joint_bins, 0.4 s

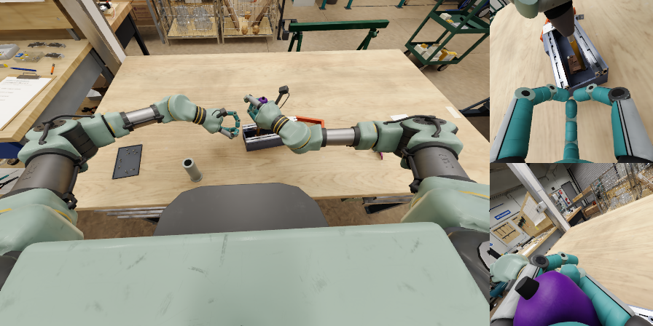R joints 67 42 -99 117 -28 -49 -83, 570 -29 187, 78 63 -1, 26 -33 -91, 12, tips 0 3 136, -13 -8 57, 19 -13 85. L joints 69 35 -89 90 -78 40 -146, 537 3 69, 10 -80 -58, -98 -17 7, 8, tips 0 12 133, 10 -6 133, -10 -6 132. Torso joints 322. Base. Camera 93 -3 579, 49 -2 -87, -5 -100 0

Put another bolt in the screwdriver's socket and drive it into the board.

124 124 132 133 150 99 121 0 128 128 128 129 128 129 128 128 128 128 128 128 128 128 128 128 13 128 128 128 128 128 128 128 128 128 128 128 128 128
